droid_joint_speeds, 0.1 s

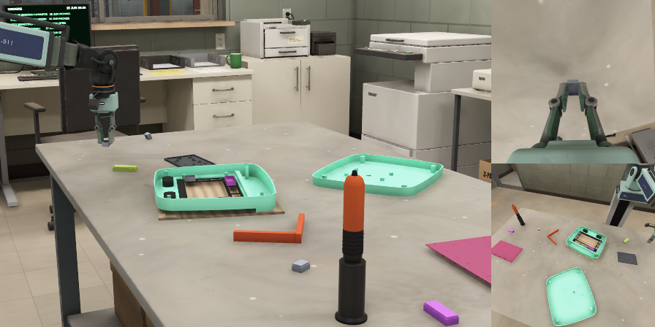R joints -23 77 26 26 2 -75 -40, 508 201 61, 1 5 -100, -89 46 2, 19. Torso joints 675. Base. Camera 70 -1856 473, 38 89 -23, 92 -40 -1

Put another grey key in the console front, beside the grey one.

[0.45, 0.02, 0.007, 0.007, 0.06, -0.05, 0.21, 0.84, 0.000, 0.000, 0.000, 0.00]
